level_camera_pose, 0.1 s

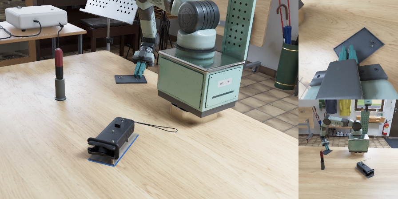R -19 619 1687, -25 59 -77, -95 1 31, 10. Camera 1405, 2 40 91, 100 -6 0
R495655672475559423405501531010

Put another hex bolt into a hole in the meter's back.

R495655671
